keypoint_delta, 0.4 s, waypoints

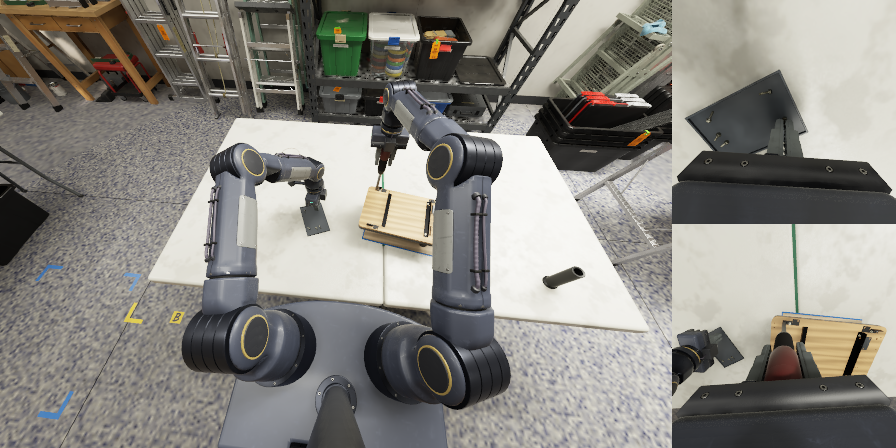R 165 549 594, -1 100 0, 100 1 -10, 35. L -82 782 566, 0 100 0, 24 0 97, 2. Base. Camera 798, 0 85 52, 100 0 0

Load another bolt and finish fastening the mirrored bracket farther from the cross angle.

R500505500534500495466499502 L497473502510501477519498485 B500500500
